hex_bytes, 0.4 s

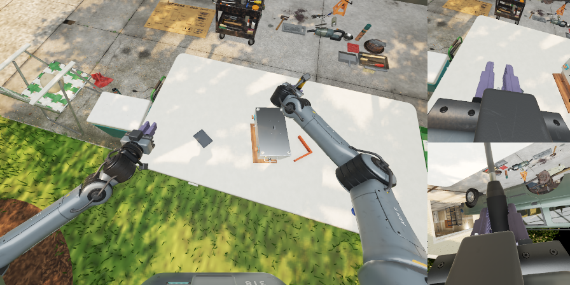R 397 641 517, 62 53 57, -69 2 73, 30. L -246 571 290, 17 42 89, 98 0 -18, 18. Base. Head 0 69. Camera 1758, 0 93 36, 100 0 0

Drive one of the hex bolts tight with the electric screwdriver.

8BC8A283186F802755FED800800800800800800CEA800800800800800
